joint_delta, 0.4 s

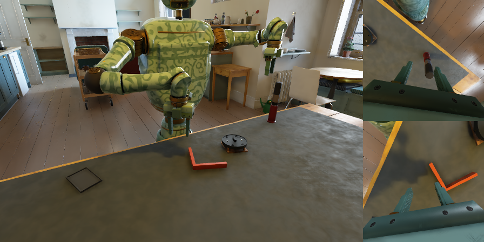R joints 70 44 -77 115 105 -113 147, 423 -182 873, 1 -1 -100, 66 75 0, 56. L joints 129 90 -108 130 142 -124 107, 333 391 1041, -1 0 -100, -38 92 0, 56. Torso joints 312. Base. Camera 1074 -507 1252, -81 42 -41, 46 89 -1

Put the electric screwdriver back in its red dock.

done
